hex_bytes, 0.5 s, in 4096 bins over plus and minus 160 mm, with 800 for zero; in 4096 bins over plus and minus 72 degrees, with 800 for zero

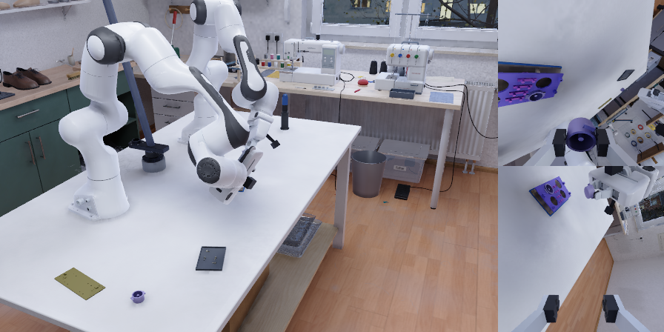R -22 645 1328, 35 47 81, 58 -79 21, 46. L -15 677 1619, -33 72 -62, 34 -52 -78, 30. Camera 1587, -1 42 91, 100 2 0

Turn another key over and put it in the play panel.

63E4D839F99D7C14D26C17B96F69DFA6291EACDC16
